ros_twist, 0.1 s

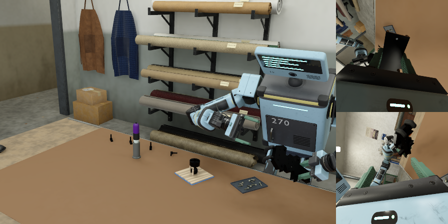R 465 -93 263, 26 96 0, 48 -13 -87, 100. L 537 146 167, -24 -76 -60, 84 15 -52, 47. Base. Camera 1867 340 822, -80 -51 -31, -54 84 2

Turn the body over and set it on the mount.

right_twist: {linear: {x: 0.000, y: 0.000, z: 0.000}, angular: {x: 0.00, y: 0.00, z: 0.00}}
right_gripper: {position: 0.100}
left_twist: {linear: {x: -0.088, y: -0.117, z: 0.054}, angular: {x: -0.43, y: 0.53, z: 0.27}}
left_gripper: {position: 0.037}
cmd_vel: {linear: {x: 0.000, y: 0.000}, angular: {z: 0.00}}
